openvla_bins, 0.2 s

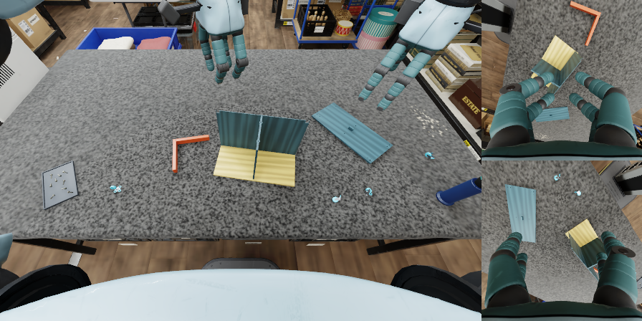R 293 -153 379, 0 52 85, -71 60 -37, 112, tips 19 -66 131, 19 66 131, -19 66 131, -19 -66 131. L -35 -185 393, 0 53 85, -43 -77 48, 30, tips 19 27 130, 19 -19 128, -19 -19 128, -19 20 128. Base. Head 0 58. Camera 1341, 0 -53 -85

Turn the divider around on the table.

128 128 128 128 128 128 255 128 128 128 128 128 128 128 128 128 128 128 128 137 131 128 129 99 82 103 128 125 128 128 131 128 128 131 128 128 125 128 128 128 128 128 128
